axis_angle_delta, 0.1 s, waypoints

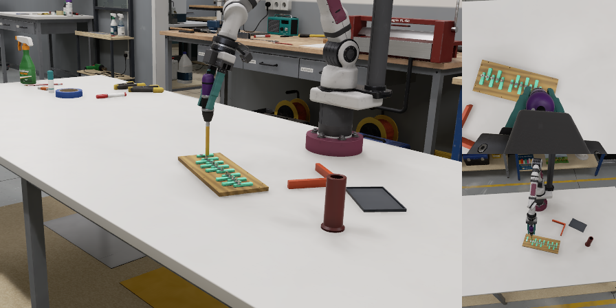R 419 -100 930, 34 -6 -94, -17 -99 0, 33. Camera 1346 1030 1213, -64 -71 -27, -75 66 2

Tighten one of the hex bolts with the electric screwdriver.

position: -0.3 -0.7 -0.1; rotation: -0.94 0.31 -0.14 0.1; gripper: 2.6
